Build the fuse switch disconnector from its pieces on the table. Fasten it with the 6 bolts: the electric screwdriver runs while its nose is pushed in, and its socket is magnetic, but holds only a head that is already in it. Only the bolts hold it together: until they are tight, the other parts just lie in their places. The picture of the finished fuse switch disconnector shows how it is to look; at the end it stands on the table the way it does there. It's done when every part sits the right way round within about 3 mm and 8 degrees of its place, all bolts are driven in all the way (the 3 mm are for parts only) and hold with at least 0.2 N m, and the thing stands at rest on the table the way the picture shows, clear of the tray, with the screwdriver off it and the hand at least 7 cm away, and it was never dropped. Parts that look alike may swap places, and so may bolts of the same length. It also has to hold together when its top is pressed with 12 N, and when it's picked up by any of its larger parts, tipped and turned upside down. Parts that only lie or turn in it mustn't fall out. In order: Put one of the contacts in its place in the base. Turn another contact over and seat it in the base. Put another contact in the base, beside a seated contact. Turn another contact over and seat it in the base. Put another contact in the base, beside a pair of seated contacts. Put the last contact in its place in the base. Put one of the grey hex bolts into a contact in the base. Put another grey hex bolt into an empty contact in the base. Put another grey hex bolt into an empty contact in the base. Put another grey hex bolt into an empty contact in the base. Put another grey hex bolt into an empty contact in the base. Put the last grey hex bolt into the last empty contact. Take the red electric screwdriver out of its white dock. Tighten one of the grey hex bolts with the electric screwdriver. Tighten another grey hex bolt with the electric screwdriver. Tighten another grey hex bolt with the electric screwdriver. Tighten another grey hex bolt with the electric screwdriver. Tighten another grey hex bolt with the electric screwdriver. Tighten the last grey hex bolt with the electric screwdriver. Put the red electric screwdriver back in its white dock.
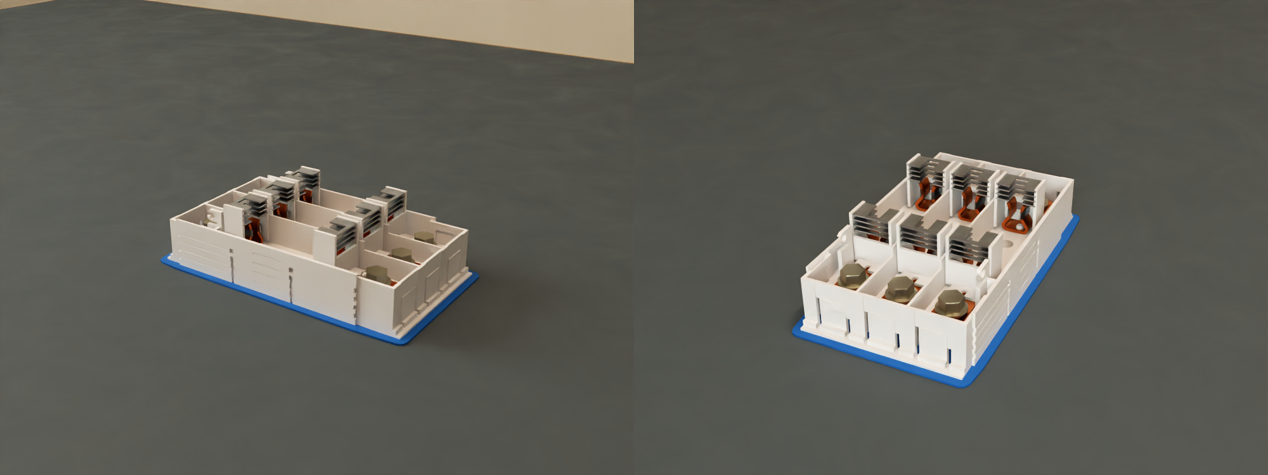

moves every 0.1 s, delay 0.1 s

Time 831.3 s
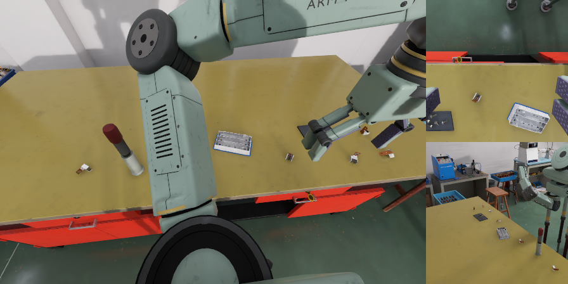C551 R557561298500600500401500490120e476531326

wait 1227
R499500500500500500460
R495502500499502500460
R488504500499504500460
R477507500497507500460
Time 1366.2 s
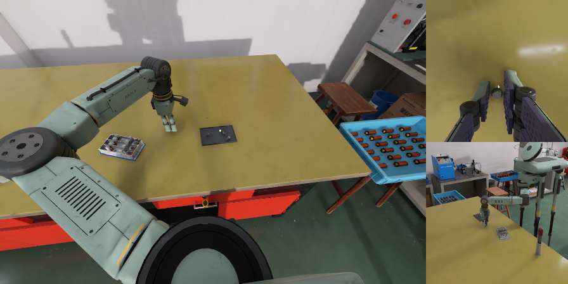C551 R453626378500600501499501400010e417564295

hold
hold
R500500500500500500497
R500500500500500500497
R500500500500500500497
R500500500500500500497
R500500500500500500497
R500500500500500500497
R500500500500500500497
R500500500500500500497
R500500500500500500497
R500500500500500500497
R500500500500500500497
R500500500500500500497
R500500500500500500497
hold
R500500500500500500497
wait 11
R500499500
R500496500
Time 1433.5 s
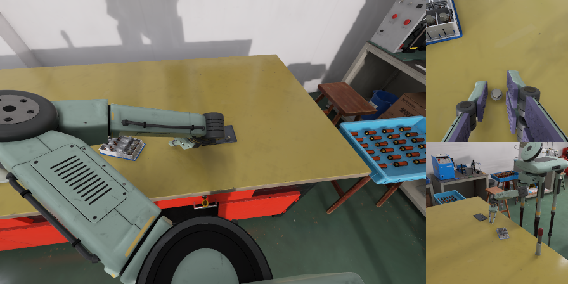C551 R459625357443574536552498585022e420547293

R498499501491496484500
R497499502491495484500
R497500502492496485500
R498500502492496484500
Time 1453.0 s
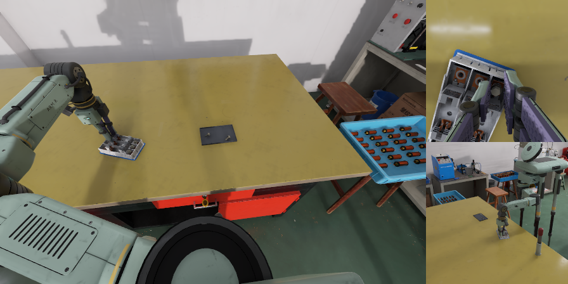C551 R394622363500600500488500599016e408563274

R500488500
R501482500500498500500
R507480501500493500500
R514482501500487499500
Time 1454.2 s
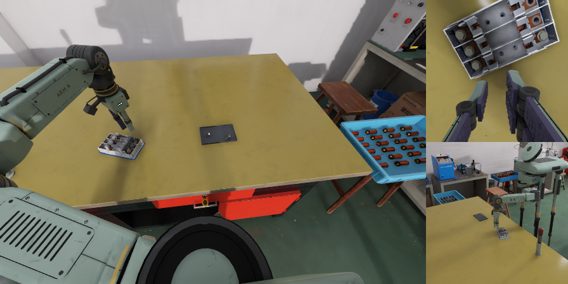C551 R421612365501600503413500549022e410553274

R543502504501459499500
R542501503501458499500e508485509
R541502502501459499500
R541502503502458500500e506498514
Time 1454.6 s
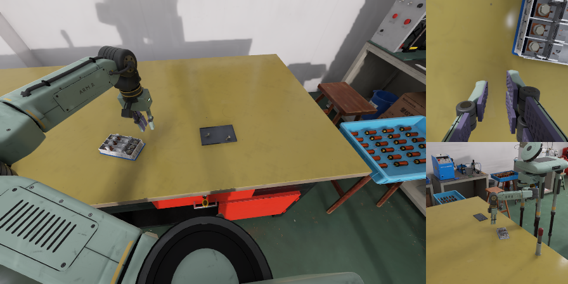C551 R436613366500600505400500500022e412549276

R539501504502459500500
R540502504501458500500e506506521
R541501503501458500500
R542501503501458500500
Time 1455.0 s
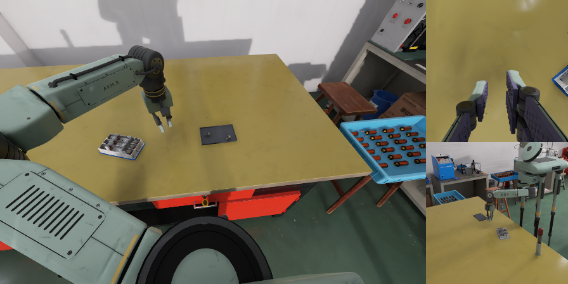C551 R455613367496600505421500439022e416548286

R541500503501458501500e514499527
R541501503500458501500e514505530
R540502504500458501500
R540503504501459501500
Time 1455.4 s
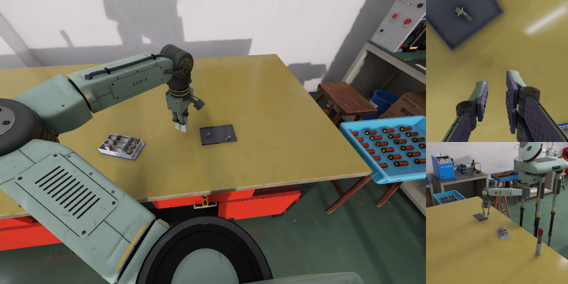C551 R472614368492600503468500405022e423548297

R540503504501460501500
R539504504500461501500e526491526
R533504504500467501500
R527506503500473500500
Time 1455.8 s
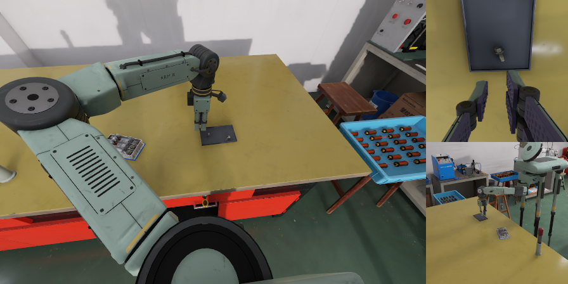C551 R488615370490599498523500403022e433544308

R517506501500483500500
R509506500500491500500
R503504500500497500500
R501502500500499499500
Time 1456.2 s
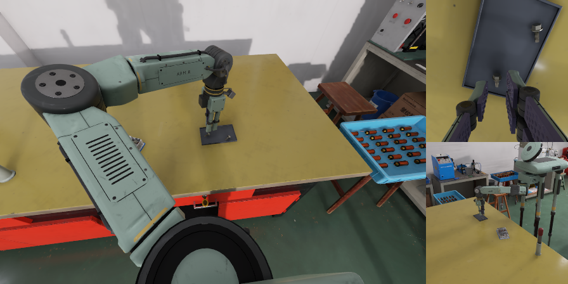C551 R494617370490599496544500410022e436545311

hold
hold
hold
hold
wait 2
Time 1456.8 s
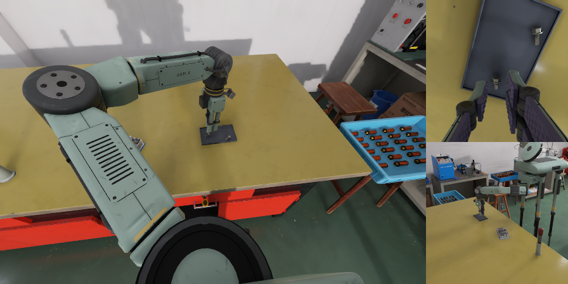C551 R495618370491599496544500410022e436545311

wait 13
R500503500
R500506501
R500511501
R499514500
R499516499e499504502
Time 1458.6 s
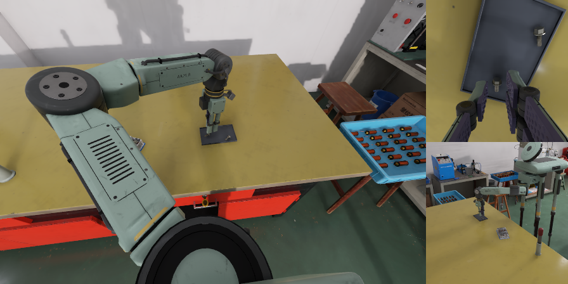C551 R495621371491599496544500410022e435547312

R499515500
R500511501501501500500
R500508500
R500505500
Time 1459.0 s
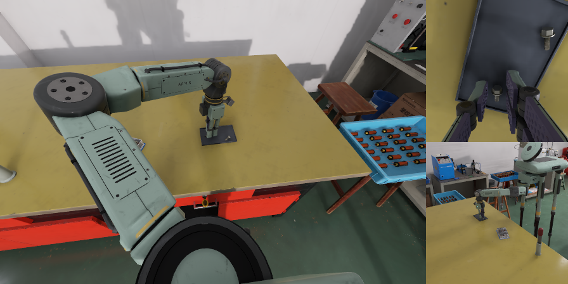C551 R494627371491600496543500410022e435549312

R500503500
R500502500
hold
R500500500500500500487
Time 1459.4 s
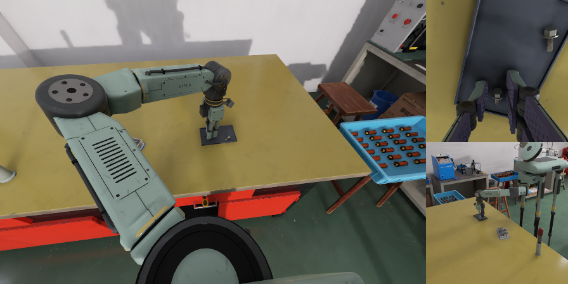C551 R494628371491600496543501410022e435550313

hold
hold
hold
hold
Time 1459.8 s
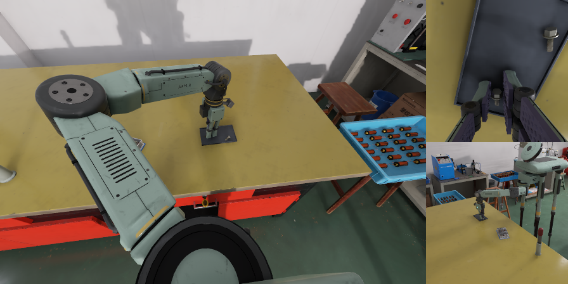C551 R494628371491600496543501410014e435550313

R500500500500500500494
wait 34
R500499500
R500496500
R500492500
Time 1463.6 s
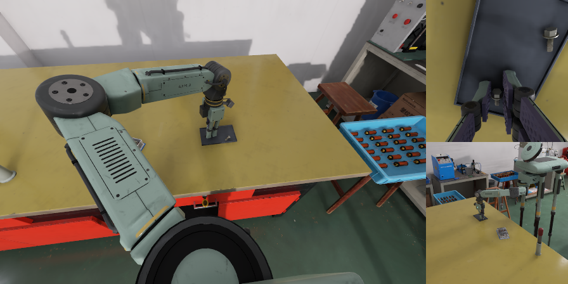C551 R494628371491600496543501410014e435550313

R500486499
R498482498500500499500
R493481495501501497500
R487483491503502493500
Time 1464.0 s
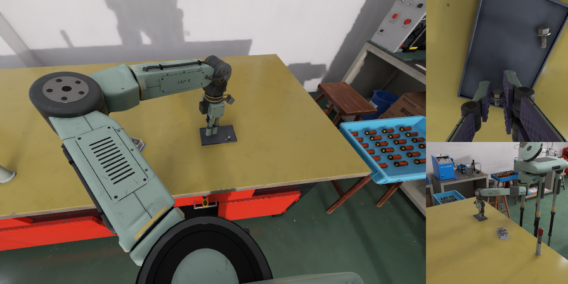C551 R494623370491600496543501410014e434548311

R479487484505503489500e466501460
R473493479506504485500
R467498476507505481500
R465501475508505479500
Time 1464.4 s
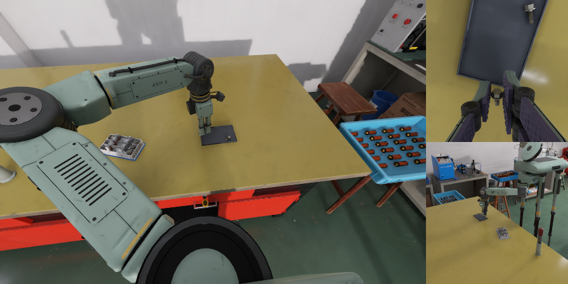C551 R485617363509600504539501408014e417552290

R464501473508505479500e464541428
R464501472507506479500
R464501472506506479500
R465502474506506479500
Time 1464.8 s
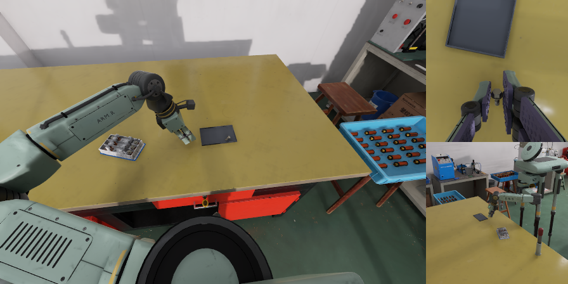C551 R470618353538591513531501405014e405571261

R464503475506506478500
R464503475506506478500
R464503476505506478500e507542467
R464502475504506478500
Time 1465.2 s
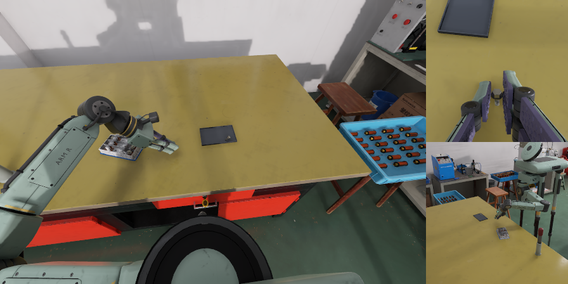C551 R455618342565574517524501403014e405591242

R465503475504507478500
R466503475503507479500
R470506478502506481500
R474509481502505483500
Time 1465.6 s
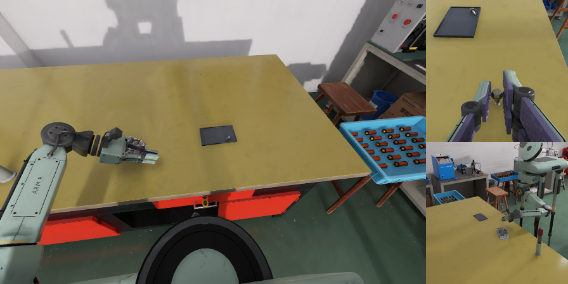C551 R442619333583553515517501401014e408601237

R483512487501504488500
R489512491500503492500
R495510496
R498507499
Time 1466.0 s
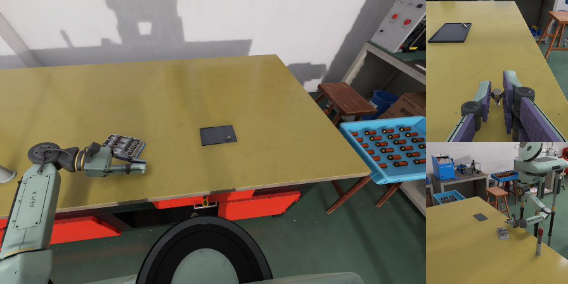C551 R434624327593535511512500401014e411610237

R500504500
hold
hold
hold
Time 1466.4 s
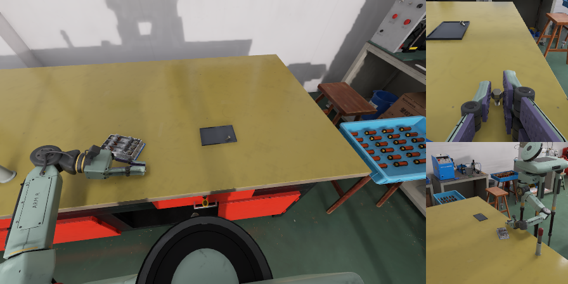C551 R434625327593535511512500401014e411610237

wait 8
R500501500501500500500
R500502500
R500503500501500500500
R500504499501500500500
R500504499e499500498
